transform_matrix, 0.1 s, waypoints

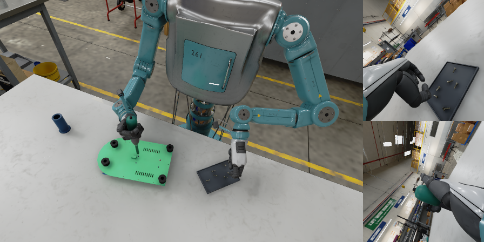R 479 -81 999, 1 89 45, 100 1 -5, 0, tips 65 96 78, 21 38 85, 4 32 68. L 403 227 810, 20 8 -98, -90 -39 -21, 1, tips 18 -35 106, 18 -59 108, 6 -43 74. Base. Camera 790 129 1490, -61 -19 -77, -38 92 7
right matrix: 0.052 0.999 0.013 0.479 -0.451 0.012 0.893 -0.081 0.891 -0.053 0.451 0.999; gripper: 0.000; thumb: 0.065 0.096 0.078; index: 0.021 0.038 0.085; middle: 0.004 0.032 0.068
left matrix: 0.398 -0.896 0.198 0.403 -0.917 -0.390 0.080 0.227 0.006 -0.213 -0.977 0.810; gripper: 0.001; thumb: 0.018 -0.035 0.106; index: 0.018 -0.059 0.108; middle: 0.006 -0.043 0.074
base: 0.000 0.000 0.000

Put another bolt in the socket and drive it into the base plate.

right matrix: 0.053 0.999 0.006 0.479 -0.446 0.018 0.895 -0.081 0.893 -0.050 0.446 0.992; thumb: 0.064 0.096 0.080; index: 0.022 0.038 0.074; middle: 0.005 0.036 0.059
left matrix: 0.538 -0.819 0.201 0.396 -0.810 -0.568 -0.147 0.233 0.235 -0.083 -0.969 0.776; middle: 0.006 -0.043 0.073
